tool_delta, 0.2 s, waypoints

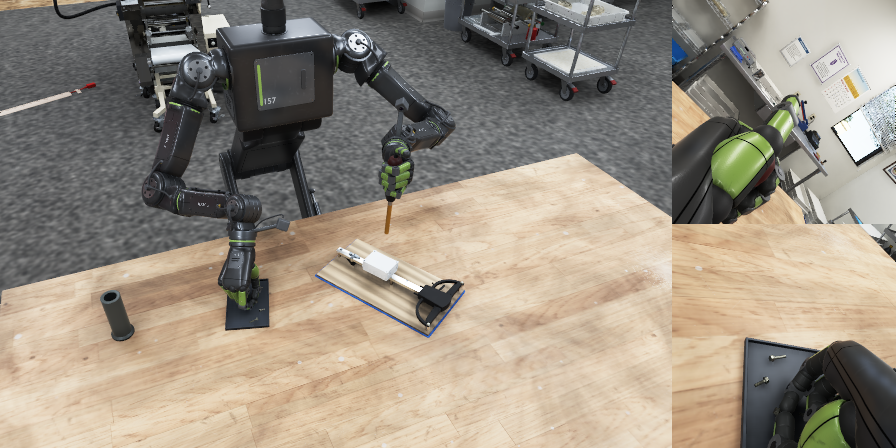R -184 910 852, 19 98 -7, -31 -1 -95, 0, tips 18 40 104, 19 53 106, 7 45 63, -10 42 56, -22 42 51. L 82 596 924, -74 -10 -66, -67 4 74, 0, tips 66 -95 79, 21 -43 79, 5 -37 74, -11 -37 73, -29 -51 78. Base. Camera 907, 0 62 79, 100 -1 0

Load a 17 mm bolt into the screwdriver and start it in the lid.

R500500499500500500500t500504499i501496499m500500500r499501499l501499501 L500500500500499500500t498499501i500500496m500499496r500499497l500500499 B500500500
